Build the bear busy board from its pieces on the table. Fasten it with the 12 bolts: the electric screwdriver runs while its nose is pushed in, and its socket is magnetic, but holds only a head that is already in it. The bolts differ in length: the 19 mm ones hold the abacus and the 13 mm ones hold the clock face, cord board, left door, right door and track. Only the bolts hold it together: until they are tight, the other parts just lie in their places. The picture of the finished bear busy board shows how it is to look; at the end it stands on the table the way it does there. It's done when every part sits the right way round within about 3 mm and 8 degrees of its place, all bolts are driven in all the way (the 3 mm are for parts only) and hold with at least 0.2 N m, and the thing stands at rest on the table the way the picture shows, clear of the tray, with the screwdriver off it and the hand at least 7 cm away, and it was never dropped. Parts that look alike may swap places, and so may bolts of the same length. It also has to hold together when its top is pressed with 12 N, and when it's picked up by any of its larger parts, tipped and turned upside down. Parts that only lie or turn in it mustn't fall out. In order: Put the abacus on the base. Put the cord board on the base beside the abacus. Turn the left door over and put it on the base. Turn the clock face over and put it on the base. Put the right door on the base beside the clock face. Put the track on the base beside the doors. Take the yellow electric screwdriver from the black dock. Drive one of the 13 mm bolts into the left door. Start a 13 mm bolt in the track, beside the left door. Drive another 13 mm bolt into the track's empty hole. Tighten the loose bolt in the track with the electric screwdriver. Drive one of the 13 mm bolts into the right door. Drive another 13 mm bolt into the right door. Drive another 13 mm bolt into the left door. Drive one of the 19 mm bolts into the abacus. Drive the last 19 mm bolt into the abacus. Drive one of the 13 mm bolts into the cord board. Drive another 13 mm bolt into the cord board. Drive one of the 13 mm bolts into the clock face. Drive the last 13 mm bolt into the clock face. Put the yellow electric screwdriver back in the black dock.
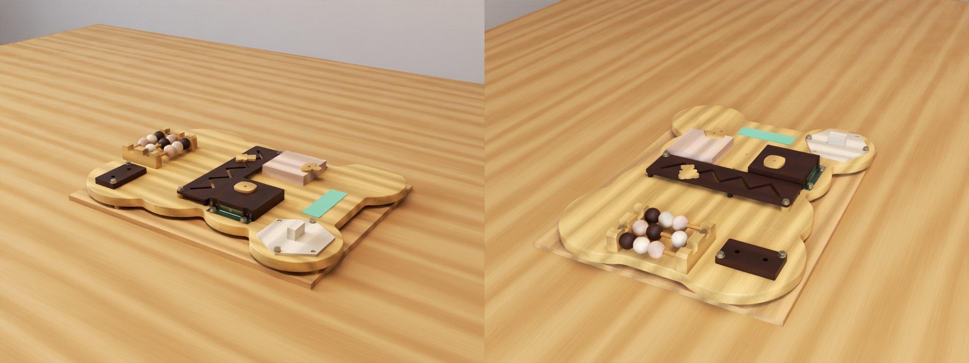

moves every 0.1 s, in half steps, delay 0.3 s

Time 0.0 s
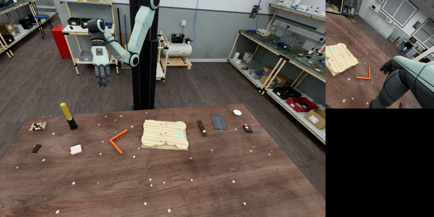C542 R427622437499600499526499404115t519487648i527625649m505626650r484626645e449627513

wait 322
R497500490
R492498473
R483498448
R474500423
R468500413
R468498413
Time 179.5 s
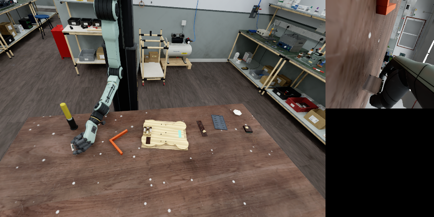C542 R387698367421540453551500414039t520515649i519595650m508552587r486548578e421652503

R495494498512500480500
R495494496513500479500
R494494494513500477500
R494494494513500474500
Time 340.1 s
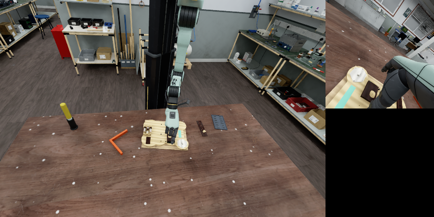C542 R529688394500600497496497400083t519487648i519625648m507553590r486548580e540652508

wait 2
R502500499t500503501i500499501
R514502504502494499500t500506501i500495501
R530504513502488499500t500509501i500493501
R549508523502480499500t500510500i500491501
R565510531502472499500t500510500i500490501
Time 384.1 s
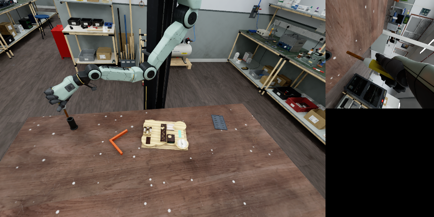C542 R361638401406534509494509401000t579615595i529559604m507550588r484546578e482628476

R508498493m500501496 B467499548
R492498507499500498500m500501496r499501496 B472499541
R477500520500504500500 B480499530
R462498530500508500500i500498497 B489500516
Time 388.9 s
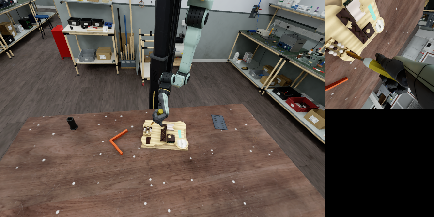C542 R497656388427539444568550446000t579615595i528555601m507546584r485543574e551652504

R599516526516476500500m500501495
R598518524516478500500
R595520523515478503500
R596522525515476503500i500499496
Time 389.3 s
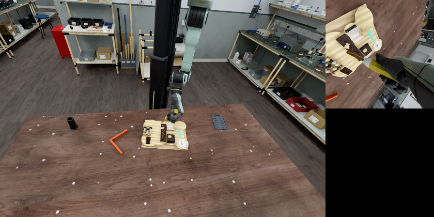C542 R519660394436543436574557464000t579615595i528555601m507546584r485543574e555652512

R596520525514476501500
R599518526516478500500
R596518525517478502500i500499497r499502496
R596520525515476503500
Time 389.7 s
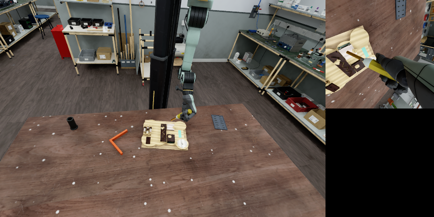C542 R541665399446548431577562484000t579615595i528555601m507546583r485543573e555652517

R594520526514476501500m499501495
R595518528516476500500i500499496
R596516525517476502500r500502496
R597518522517478502500
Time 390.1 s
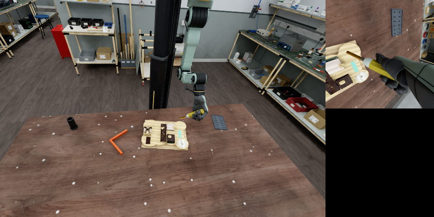C542 R563669404457555428576565504000t579615595i528554600m507545583r485543573e554652517

R598518521517478502500i500499497
R598514524517476502500m500501495
R596514525517476502500r499502496
R597516522517476502500i500499496
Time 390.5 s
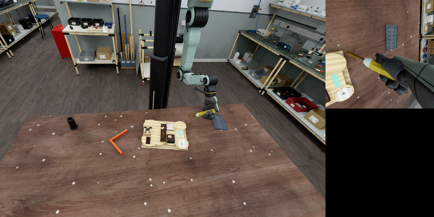C542 R585674409468561428572566524000t579615595i528554600m507545582r485542572e555652512

R597518519517476502500
R598518517516476500500r499503496
R599516518517478502500i500499497m499502495
R598516521515478503500
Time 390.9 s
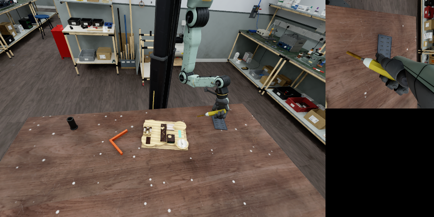C542 R607678414478569430564564543000t579615595i528553599m507544581r485542571e561652504

R597516522515476503500
R597516522517476502500i500499496
R597514522517478502500m500502495r499503496
R595516523517478502500
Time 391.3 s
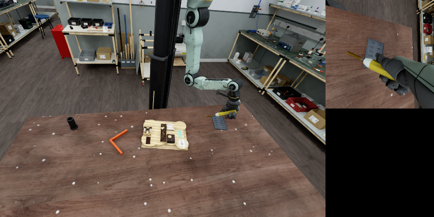C542 R629682419488575435553560560000t579615595i528552599m507544581r485541571e571649495

R596518525517476502500
R596518525517476502500i500499496m500502495
R593516524515478503500r499503496
R585516522514478501500
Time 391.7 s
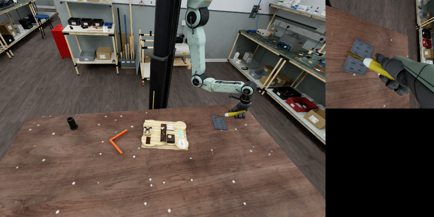C542 R651687424496582443540554574000t579615595i528552598m507544580r485541570e584645487

R574514519513480499500m499502495
R555508513510486501500i500499497
R535502510507492501500r499503496
R516500505m500502495
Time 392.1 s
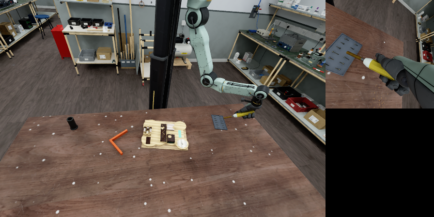C542 R670691429503587451526547584000t578615595i528551598m507543580r485541570e597637481

Ri500499496
hold
Rm499502495r499503496
Ri500499496
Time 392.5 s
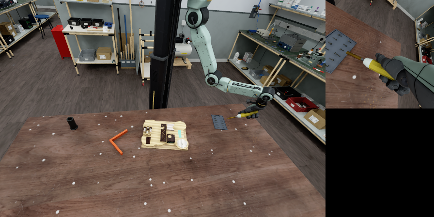C542 R675692430504588453523545586000t578615595i528551598m507543579r485540569e601635479

R500498500501500502500
Rr499503496
hold
R498498501i500499496
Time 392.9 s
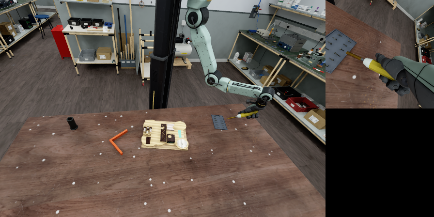C542 R675692430504588453523545587000t578615595i528550597m507543578r485540568e601635479

Rm500502495r499503496
hold
hold
Rr499503496
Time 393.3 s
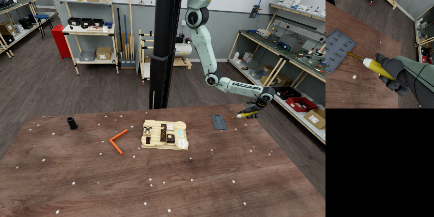C542 R675692430504588453523545587000t578615595i528550596m507542578r485540568e601635479

Ri500499496m499502495
hold
hold
Rr499503496
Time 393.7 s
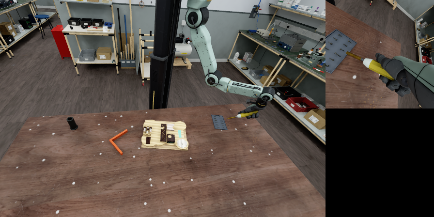C542 R675692430504588453523545587000t578615595i528549596m507542577r485539567e601635479

hold
Ri500499496m499502495
hold
hold
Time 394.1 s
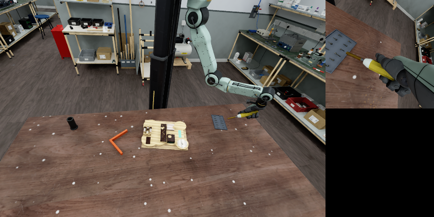C542 R675692430504588453523545587000t578615595i528549595m507541577r486539566e601635479

Rr499504496
hold
Rm499502495
hold
Ri500499496
